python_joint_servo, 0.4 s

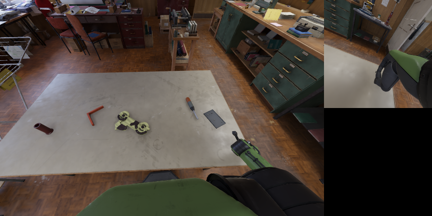R joints -29 48 101 -82 125, 261 -536 792, 13 -15 -98, -19 -97 12, 0, tips 18 41 105, 19 54 107, 7 44 64, -10 42 57. Torso joints 759. Base. Head -5 54. Camera 122 -7 1505, 59 -5 -81, -9 -100 0
arm.servo_j([-0.511, 0.843, 1.770, -1.430, 2.179])
arm.gripper.move(0.000)
arm.move_thumb(0.018, 0.041, 0.105)
arm.move_index(0.019, 0.054, 0.107)
arm.move_middle(0.007, 0.044, 0.064)
arm.move_ring(-0.010, 0.042, 0.057)
torso.move(0.759)
base.move(0.000, 0.000, 0.000)
head.move(-0.086, 0.941)

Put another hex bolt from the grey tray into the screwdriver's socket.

arm.servo_j([-0.382, 0.784, 1.765, -1.455, 2.006])
arm.move_thumb(0.018, 0.044, 0.104)
arm.move_index(0.019, 0.051, 0.105)
base.move(0.000, 0.000, -0.069)
